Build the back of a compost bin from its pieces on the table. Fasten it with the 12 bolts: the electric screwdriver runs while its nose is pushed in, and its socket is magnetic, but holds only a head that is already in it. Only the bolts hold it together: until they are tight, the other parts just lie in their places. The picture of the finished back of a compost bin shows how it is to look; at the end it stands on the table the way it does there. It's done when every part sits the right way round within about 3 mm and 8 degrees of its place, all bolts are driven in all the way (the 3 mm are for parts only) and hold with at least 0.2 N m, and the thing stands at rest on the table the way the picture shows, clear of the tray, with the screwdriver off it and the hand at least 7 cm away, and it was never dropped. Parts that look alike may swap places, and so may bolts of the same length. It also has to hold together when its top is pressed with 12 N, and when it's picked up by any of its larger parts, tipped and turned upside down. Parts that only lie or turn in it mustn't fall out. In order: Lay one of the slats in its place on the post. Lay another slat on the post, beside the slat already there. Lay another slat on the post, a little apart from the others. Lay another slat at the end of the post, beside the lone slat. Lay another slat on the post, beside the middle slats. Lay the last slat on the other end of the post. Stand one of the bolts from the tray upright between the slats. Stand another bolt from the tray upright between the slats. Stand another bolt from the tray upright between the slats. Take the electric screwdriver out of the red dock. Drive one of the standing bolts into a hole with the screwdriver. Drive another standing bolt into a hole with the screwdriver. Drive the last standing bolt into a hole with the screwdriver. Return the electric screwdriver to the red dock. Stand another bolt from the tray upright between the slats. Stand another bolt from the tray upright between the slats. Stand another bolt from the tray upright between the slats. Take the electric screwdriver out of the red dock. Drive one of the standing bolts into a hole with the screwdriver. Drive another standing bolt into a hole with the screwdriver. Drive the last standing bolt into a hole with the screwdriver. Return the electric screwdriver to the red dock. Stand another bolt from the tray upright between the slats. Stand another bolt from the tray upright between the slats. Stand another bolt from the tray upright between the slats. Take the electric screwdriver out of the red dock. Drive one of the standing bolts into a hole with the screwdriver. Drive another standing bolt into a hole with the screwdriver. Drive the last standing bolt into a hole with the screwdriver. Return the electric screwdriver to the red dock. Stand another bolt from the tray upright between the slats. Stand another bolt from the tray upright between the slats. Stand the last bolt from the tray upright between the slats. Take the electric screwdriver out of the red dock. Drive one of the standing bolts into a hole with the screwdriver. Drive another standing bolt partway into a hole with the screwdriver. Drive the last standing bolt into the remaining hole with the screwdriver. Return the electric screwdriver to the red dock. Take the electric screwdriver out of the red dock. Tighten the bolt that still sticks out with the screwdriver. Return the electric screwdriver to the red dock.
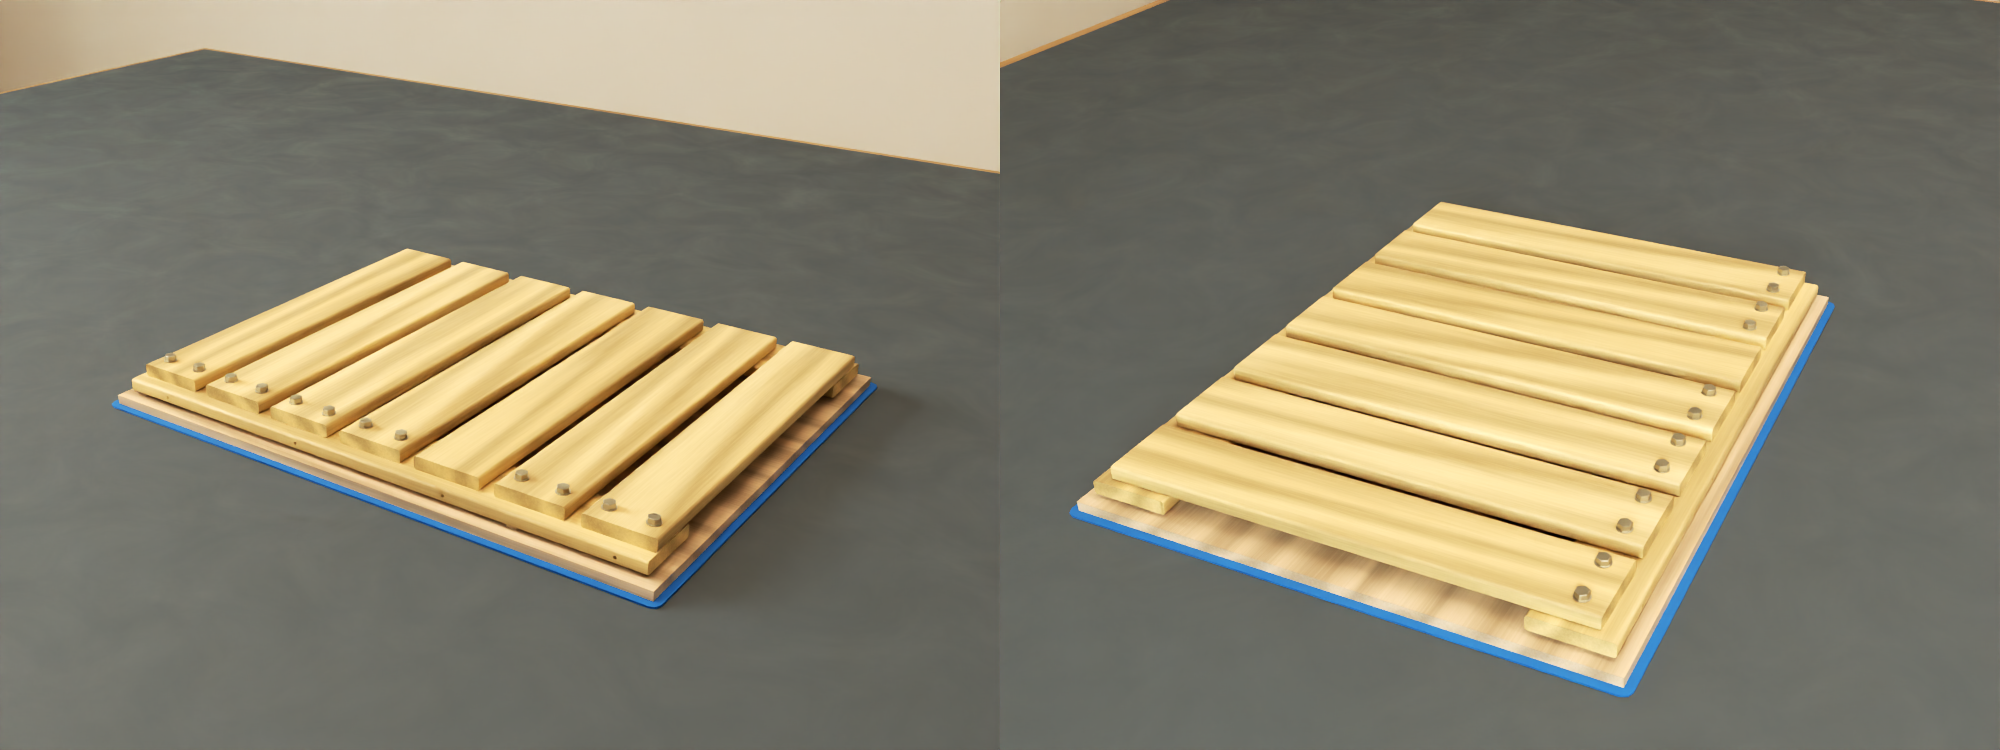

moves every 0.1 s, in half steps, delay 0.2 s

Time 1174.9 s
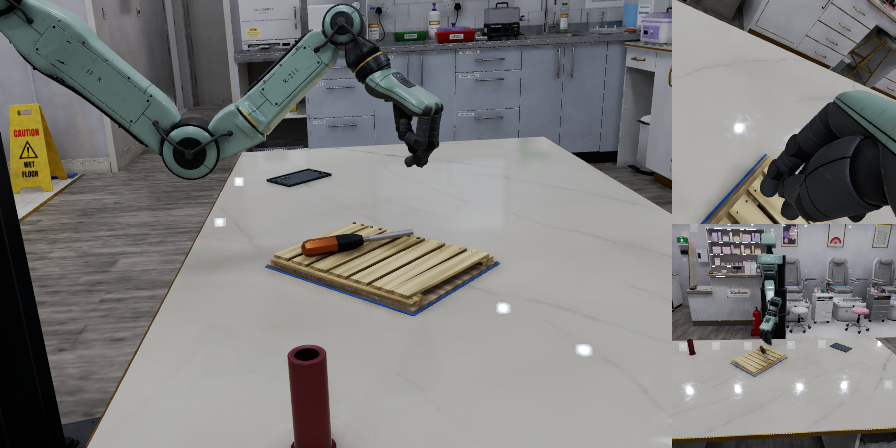C519 R530569545500600502587501452000t520569642i531559649m507549643r487550571e431560546

Rt501501499i497493497m500504502
Rt502508495i496489495m500500501
Rt503511494i496487495m500499500r500500499
Rt504513492i496487494m500498499r500501498
Rt503509495i496489495m501500500
Rt502504498i496492497m500503502
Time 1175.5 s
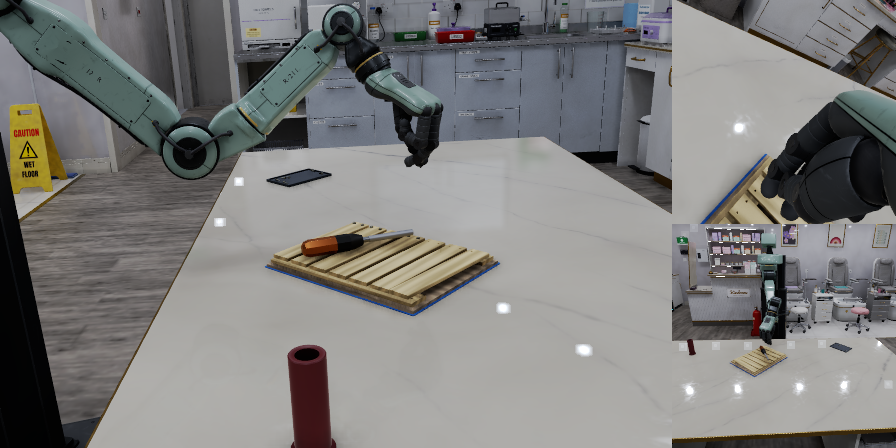C519 R530569545500600502587501452000t520569641i532558649m507549643r487550571e431560546

Rt501503499i496493497m500503502
Rt500499500i497494497m500505503r500499501
Rt501503498i497492496m500503502
Rt502505497i496492496
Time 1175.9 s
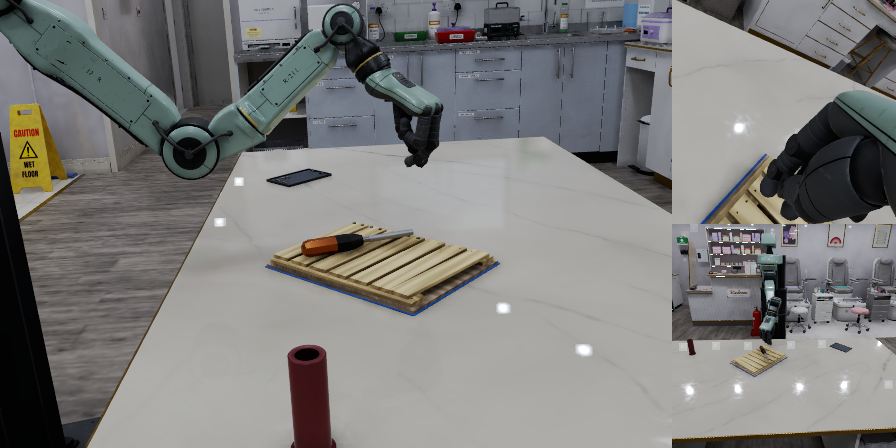C519 R530569545500600502587501452000t520569641i531558648m507549643r487550571e431560546

Rt503514492i495487494m500498499
Rt504516491i495486494m500497498r500501499
Ri496486493r500501498
Rt503510495i496488495m500500501
Rt502505497i496492496m500502502
Ri496494497r500500501
Rt502503499m501503502
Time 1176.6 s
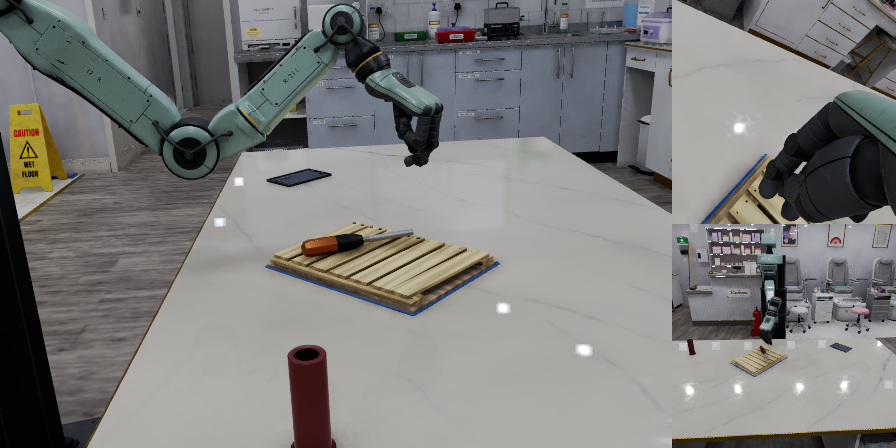C519 R530569545500600502587501452000t520569641i531558648m506549643r487551569e431560546

Rt503509495i496489495m500501500
Ri496490496
Rt502503498i497493497m500503501
Rt503508496i497489495m500501501
Rt504510495m500500501
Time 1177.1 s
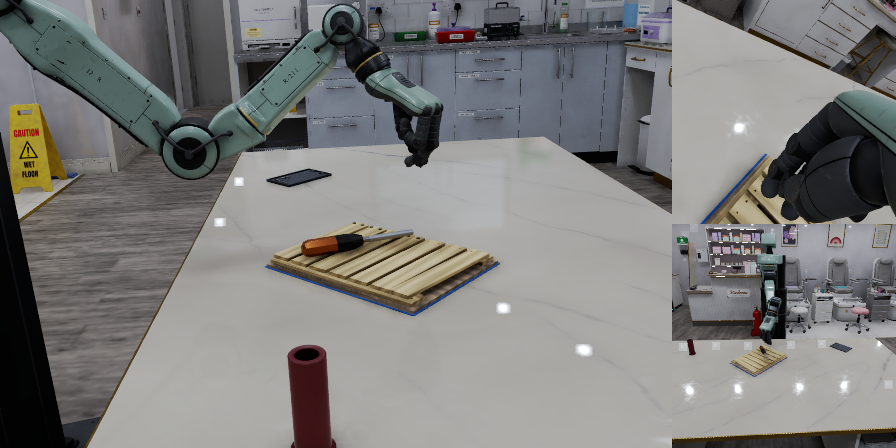C519 R530569545500600502587501452000t519569641i531558648m506549642r487551570e431560546

Rt504512493i496488494m500499500
Rt503505497i497492496m501502501
Rt502503498i497493497m501503502
Rt503508496i496490496m500500501
Rt502509495
Rt502506497i496490496m500501501
